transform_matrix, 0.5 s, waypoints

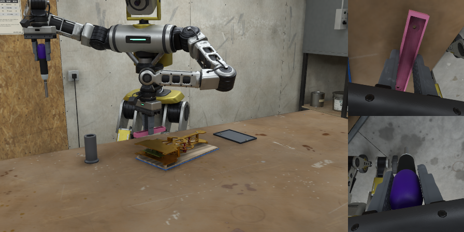R 392 -288 314, 0 0 -100, 26 -97 0, 35. L 363 140 45, 0 0 -100, -52 -85 0, 21. Base. Camera 1594 639 450, -92 -30 -25, -30 95 -1
right matrix: 0.967 0.255 0.001 0.392 0.255 -0.967 0.001 -0.288 0.001 -0.001 -1.000 0.314; gripper: 0.035
left matrix: 0.853 -0.522 -0.004 0.363 -0.522 -0.853 -0.004 0.140 -0.001 0.005 -1.000 0.045; gripper: 0.021
base: 0.000 0.000 0.000

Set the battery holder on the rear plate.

right matrix: 0.967 0.255 0.001 0.391 0.255 -0.967 0.001 -0.289 0.001 0.000 -1.000 0.316; gripper: 0.000
left matrix: 0.999 -0.043 -0.006 0.348 -0.043 -0.999 -0.002 0.219 -0.006 0.002 -1.000 0.135; gripper: 0.000
